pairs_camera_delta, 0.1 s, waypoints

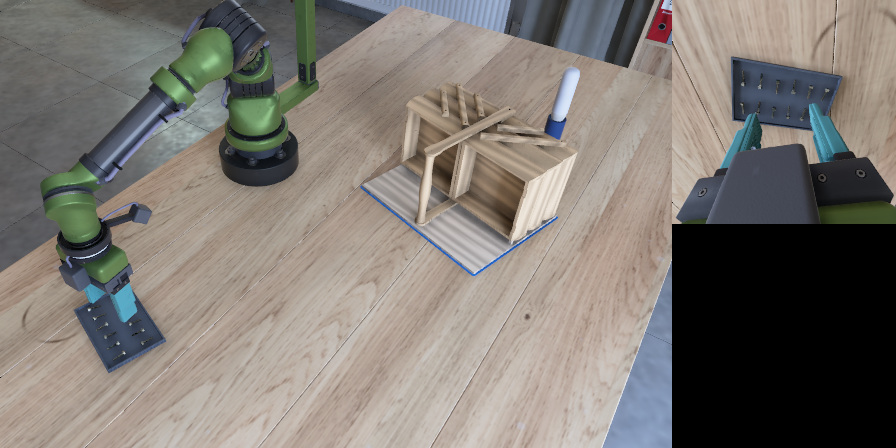R -354 122 897, -2 72 69, -85 -37 37, 60. Camera 1533, 1 -72 -69

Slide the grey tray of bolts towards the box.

position x=+6 y=-1 z=+3 rotation rx=+1.5 ry=-6.3 rz=-7.2 grip=-28
